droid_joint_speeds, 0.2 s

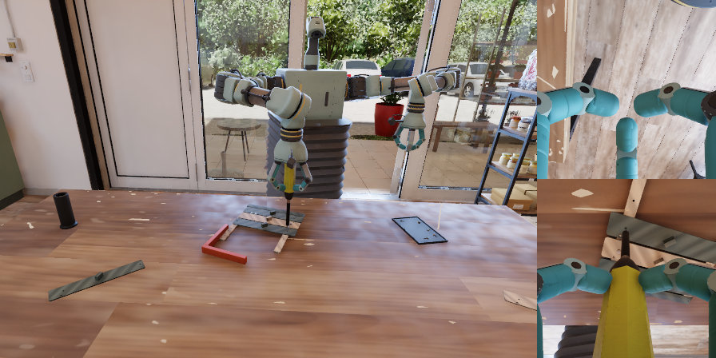R joints 98 33 -102 69 -112 105 -43, 600 -250 154, -4 1 -100, -71 -71 2, 25, tips 0 -21 132, 17 9 132, -18 10 132. L joints 111 64 -107 130 -114 103 -120, 369 295 173, 0 0 -100, -88 -47 0, 15, tips 0 15 132, 13 -8 133, -14 -8 133. Torso joints 306. Base. Camera 1359 -481 511, -90 20 -38, 21 98 2

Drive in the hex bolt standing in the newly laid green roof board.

[-0.03, 0.00, 0.00, -0.02, 0.00, -0.03, 0.00, 0.93, 0.000, 0.000, 0.000, 0.000, 0.000, 0.000, 0.000, 0.000, 0.000, 0.00, 0.00, 0.00, 0.00, 0.00, 0.00, 0.00, 0.89, 0.000, 0.000, 0.000, 0.000, 0.000, 0.000, 0.000, 0.000, 0.000, 0.000, 0.000, 0.000, 0.00]
